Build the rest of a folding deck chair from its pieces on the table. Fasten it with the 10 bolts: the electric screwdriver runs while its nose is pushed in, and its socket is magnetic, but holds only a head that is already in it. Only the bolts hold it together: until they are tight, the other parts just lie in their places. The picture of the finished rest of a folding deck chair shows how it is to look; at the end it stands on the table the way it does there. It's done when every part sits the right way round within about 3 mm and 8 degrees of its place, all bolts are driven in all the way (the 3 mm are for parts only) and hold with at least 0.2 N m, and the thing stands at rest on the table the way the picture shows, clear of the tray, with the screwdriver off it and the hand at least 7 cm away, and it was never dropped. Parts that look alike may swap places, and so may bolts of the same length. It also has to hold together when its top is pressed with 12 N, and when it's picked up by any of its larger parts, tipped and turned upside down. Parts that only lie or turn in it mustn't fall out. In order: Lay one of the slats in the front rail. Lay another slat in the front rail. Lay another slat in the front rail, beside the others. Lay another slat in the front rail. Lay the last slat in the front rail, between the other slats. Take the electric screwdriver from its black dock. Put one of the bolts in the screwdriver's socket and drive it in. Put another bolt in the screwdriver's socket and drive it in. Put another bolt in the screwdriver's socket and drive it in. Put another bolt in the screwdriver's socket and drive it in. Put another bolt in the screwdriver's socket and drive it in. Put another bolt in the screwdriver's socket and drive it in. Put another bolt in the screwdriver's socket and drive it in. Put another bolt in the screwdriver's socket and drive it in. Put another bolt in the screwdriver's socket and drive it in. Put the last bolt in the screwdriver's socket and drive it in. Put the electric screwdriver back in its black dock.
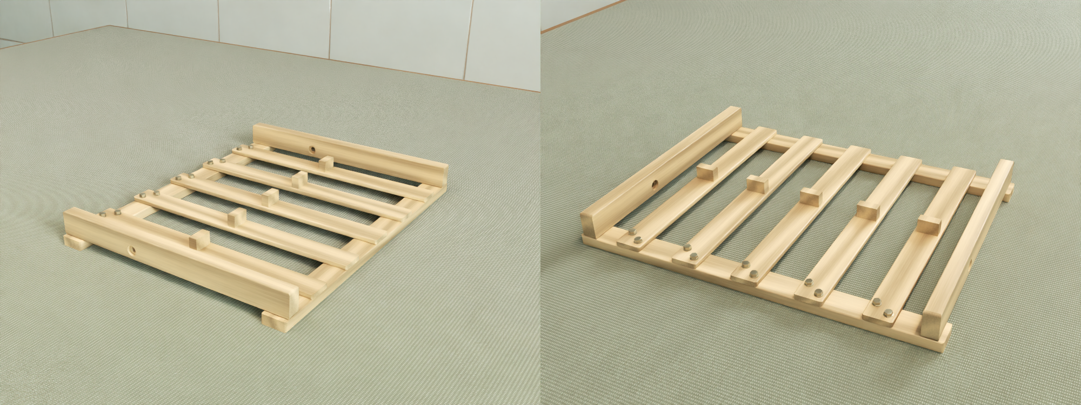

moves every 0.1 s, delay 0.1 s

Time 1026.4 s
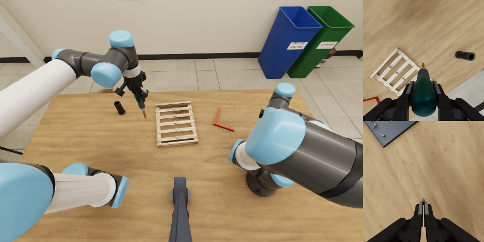C558 R616694362516598490452499412002 L447645375498600499421499561037

R457501506487531487500
R454501506484533489500
R453500506483533491500
R453500507482533493500
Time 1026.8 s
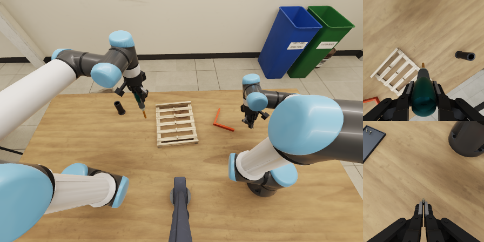C558 R597694365527589463418501443002 L447645375498600500421499561037

R452501510480534495500
R454501511479534498500
R454499510479534501500
R453498509479534503500
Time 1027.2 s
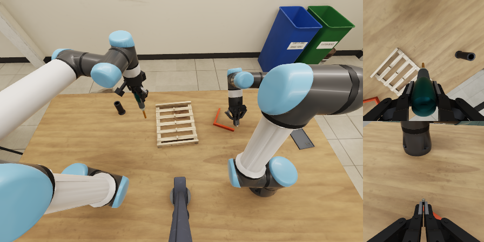C558 R576694368510572432401502487002 L447645375498600500421499561037

R453499509479535505500
R454499509481534507500
R455498510482533509500
R459499511484530509500
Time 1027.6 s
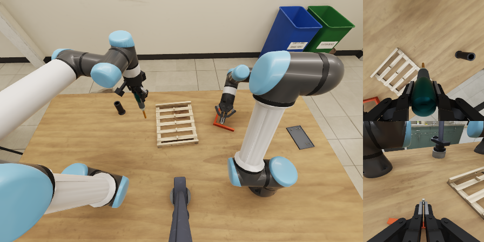C558 R556693371471549418406501534002 L447645375498600499421499561037

R467504510488526509500
R475508508492520508500
R487510505496512505500
R496510503
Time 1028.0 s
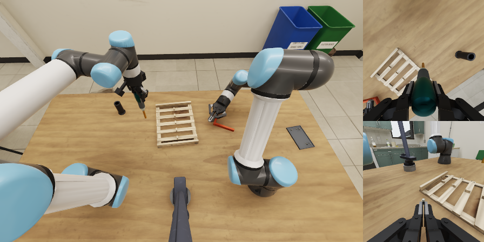C558 R540694375439530427423501564002 L447645375498600499421499561037

R500506502
hold
hold
hold
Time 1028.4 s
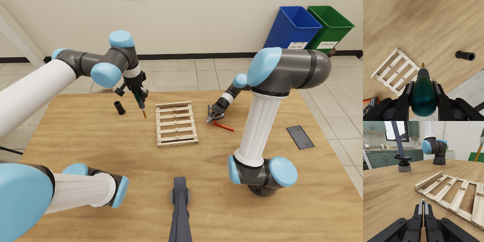C558 R539697375435528429426501568002 L447645375498600499421499561037

hold
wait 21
L506499500500499500500
L516498500500497500500
L528498501500496500500
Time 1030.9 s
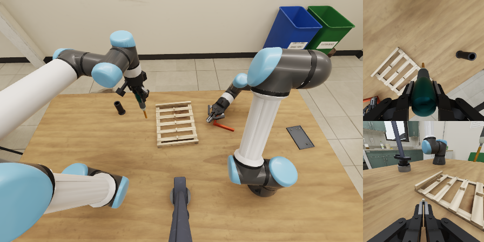C558 R539697376435528429426500568002 L449645375498600499420499560037

L538499502500495500500
L544499501500493500500
L546498499500492499500
L548499498500492499500
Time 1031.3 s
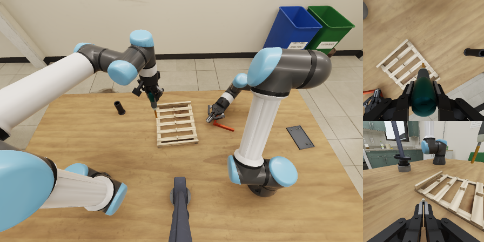C558 R539697376435528429426500568002 L466645375497600499415498552037

L548501498500492499500
L550499499500492499500
L551496502500492499500
L550495501500492499500
